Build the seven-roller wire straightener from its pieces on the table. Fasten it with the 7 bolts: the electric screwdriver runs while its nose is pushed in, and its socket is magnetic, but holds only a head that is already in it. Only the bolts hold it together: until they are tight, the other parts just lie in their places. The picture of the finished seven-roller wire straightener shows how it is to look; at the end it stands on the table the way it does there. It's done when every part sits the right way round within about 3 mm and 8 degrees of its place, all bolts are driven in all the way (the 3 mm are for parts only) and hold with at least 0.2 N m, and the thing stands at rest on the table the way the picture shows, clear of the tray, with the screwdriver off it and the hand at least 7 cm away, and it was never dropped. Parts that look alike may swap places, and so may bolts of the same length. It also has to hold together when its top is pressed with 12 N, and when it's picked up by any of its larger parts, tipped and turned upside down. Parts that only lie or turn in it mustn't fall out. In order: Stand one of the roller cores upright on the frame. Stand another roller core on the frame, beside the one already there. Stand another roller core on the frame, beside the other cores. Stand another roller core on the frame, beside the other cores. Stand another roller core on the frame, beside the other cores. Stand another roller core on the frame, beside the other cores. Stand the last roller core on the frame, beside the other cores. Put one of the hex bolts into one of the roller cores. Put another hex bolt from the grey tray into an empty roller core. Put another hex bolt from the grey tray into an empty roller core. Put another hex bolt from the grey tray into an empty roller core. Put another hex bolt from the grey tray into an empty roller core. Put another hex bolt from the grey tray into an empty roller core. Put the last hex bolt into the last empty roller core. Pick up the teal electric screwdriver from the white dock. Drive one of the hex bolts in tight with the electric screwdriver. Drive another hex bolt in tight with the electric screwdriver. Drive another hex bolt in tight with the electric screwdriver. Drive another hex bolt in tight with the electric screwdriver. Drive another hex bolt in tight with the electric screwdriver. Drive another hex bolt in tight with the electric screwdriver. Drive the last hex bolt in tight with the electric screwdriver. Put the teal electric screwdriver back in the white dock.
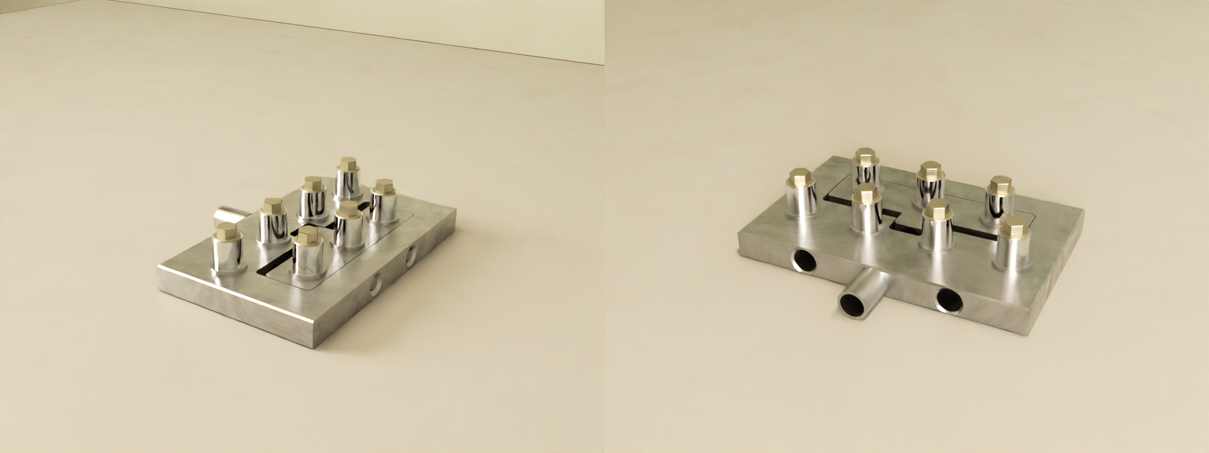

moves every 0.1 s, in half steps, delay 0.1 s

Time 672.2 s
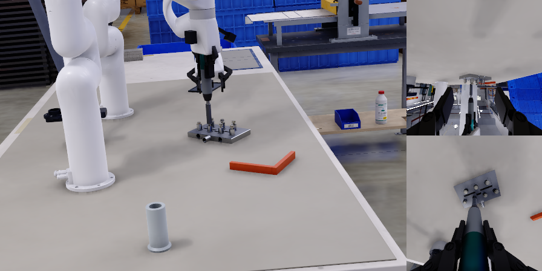C518 R494602713499600500553500415030e423511640 L497632783502564423600500502070e432514797

hold
R498510496
hold
hold
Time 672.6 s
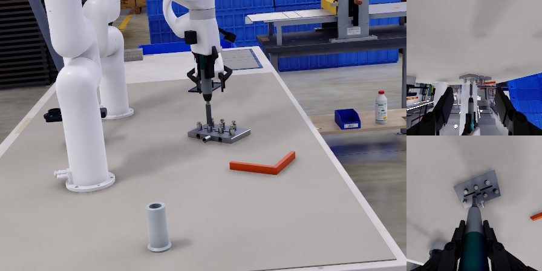C518 R494603713499600500553500415030e422511640 L497632783502564423600500502070e432514797

R497510499
hold
hold
hold
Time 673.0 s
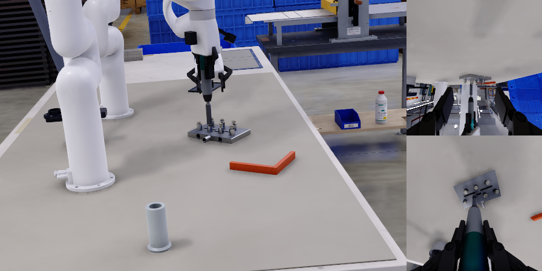C518 R494603713499600500553500415030e423511640 L497632783502564423600500502070e432514797

hold
R499510498
hold
hold
